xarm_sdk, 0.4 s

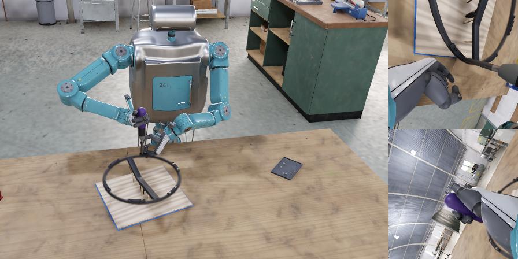R 536 -155 296, 45 80 40, 87 -50 0, 0, tips 66 96 78, 21 30 77, 5 27 64. L 440 -204 95, -28 -96 -4, -36 7 93, 4, tips 18 -33 106, 18 -61 108, 6 -43 74. Base. Camera 1921 -369 1093, -82 23 -52, 24 97 5
right.set_servo_cartesian([535.9, -154.7, 295.9, 0.0, -66.3, -119.7])
right.set_gripper_position(0)
right.move_thumb(65.7, 95.8, 78.2)
right.move_index(20.8, 29.8, 77.3)
right.move_middle(5.0, 27.4, 63.9)
left.set_servo_cartesian([440.2, -204.1, 94.8, 92.2, -21.3, -16.9])
left.set_gripper_position(35)
left.move_thumb(17.8, -33.1, 106.4)
left.move_index(18.0, -60.7, 107.9)
left.move_middle(6.3, -43.2, 73.9)
base.move(0.0, 0.0, 0.0)

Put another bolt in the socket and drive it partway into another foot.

right.set_servo_cartesian([536.2, -155.3, 299.8, 0.0, -66.3, -119.7])
right.move_thumb(64.2, 95.3, 80.1)
right.move_index(21.7, 30.8, 65.7)
right.move_middle(5.7, 32.8, 57.2)
left.set_servo_cartesian([440.4, -204.2, 94.7, 92.2, -21.3, -16.9])
left.set_gripper_position(34)
left.move_thumb(17.9, -33.1, 106.4)
left.move_index(18.6, -60.4, 107.9)
left.move_middle(6.3, -43.1, 73.9)
base.move(0.0, -0.1, 0.0)
